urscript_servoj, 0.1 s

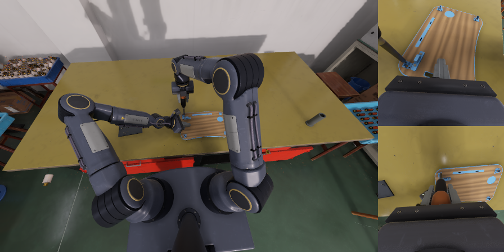R joints -33 51 -16 72 -7 64 25, 544 -17 165, 2 0 -100, 1 -100 0, 34. L joints 22 65 34 110 129 0 -35, 458 -38 26, 21 -74 -63, -96 -27 0, 0. Torso joints 480. Base. Camera 40 -5 718, 51 -5 -86, -9 -100 0
servoj([-0.5745, 0.8933, -0.2759, 1.2608, -0.1275, 1.1251, 0.4386]) # right
rq_move(175) # right
servoj([0.3866, 1.1324, 0.5929, 1.9274, 2.2453, 0.0009, -0.6046]) # left
rq_move(255) # left
set_torso([0.480])
set_base([0.000, 0.000, 0.0000])

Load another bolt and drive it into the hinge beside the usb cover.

servoj([-0.5746, 0.8926, -0.2758, 1.2605, -0.1277, 1.1270, 0.4384]) # right
rq_move(199) # right
servoj([0.3800, 1.1366, 0.5834, 1.9231, 2.2464, -0.0024, -0.6035]) # left
rq_move(252) # left
